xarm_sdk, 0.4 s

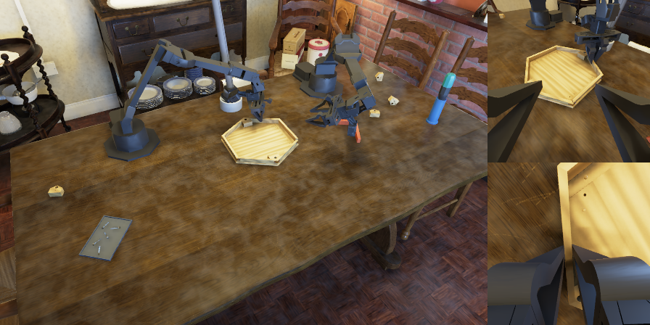R 187 43 791, 6 14 -99, 82 -57 -3, 7. L 424 114 920, -66 -55 -52, -64 77 1, 66. Camera 1238 -594 1619, -66 35 -66, 47 88 0
right.set_servo_cartesian([187.4, 43.2, 790.7, -178.4, -8.8, 55.2])
right.set_gripper_position(88)
left.set_servo_cartesian([423.5, 114.2, 920.0, 179.2, -59.0, -139.3])
left.set_gripper_position(850)

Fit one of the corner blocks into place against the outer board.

right.set_servo_cartesian([187.4, 43.2, 786.6, -179.0, -7.7, 55.3])
right.set_gripper_position(0)
left.set_servo_cartesian([423.5, 114.2, 920.2, 179.3, -58.9, -139.4])
